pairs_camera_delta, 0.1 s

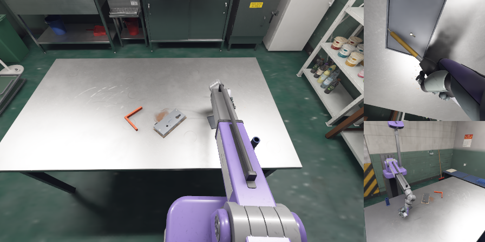R 355 -99 1111, 95 23 20, -27 36 89, 0, tips 36 65 102, 19 31 73, 6 29 74, -8 26 69, -20 27 69. Base. Head 1 55. Camera 894, 0 -57 -82

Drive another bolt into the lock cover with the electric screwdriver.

position x=+1 y=+0 z=-2 rotation rx=+0.5 ry=-0.1 rz=+0.1 thumb thumb_x=-2 thumb_y=+5 thumb_z=-4 index index_x=+0 index_y=-1 index_z=-9 middle middle_x=-1 middle_y=+0 middle_z=+0 ring ring_x=+0 ring_y=+2 ring_z=-17 little little_x=+2 little_y=+0 little_z=-19 | head pan=-0.1 tilt=+0.0
